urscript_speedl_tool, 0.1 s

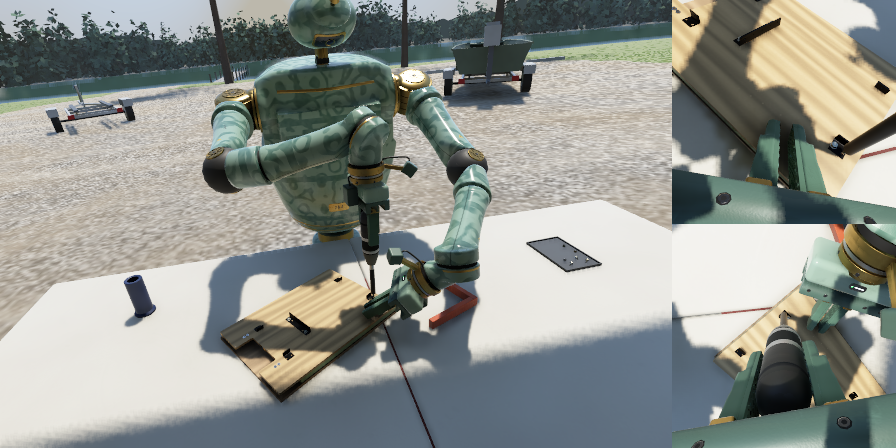R 38 354 665, 0 100 -1, 28 -1 -96, 35. L 27 498 606, -77 61 19, 24 0 97, 10. Base. Camera 534, -4 44 90, 100 9 0

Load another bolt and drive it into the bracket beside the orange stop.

speedl(in_tool([-0.002, 0.001, 0.010, 0.00, 0.00, 0.00]), a=5) # right
rq_move(254) # right
speedl(in_tool([0.000, 0.000, 0.000, 0.00, 0.00, 0.00]), a=5) # left
rq_move(232) # left
set_base([0.000, 0.000, 0.00])
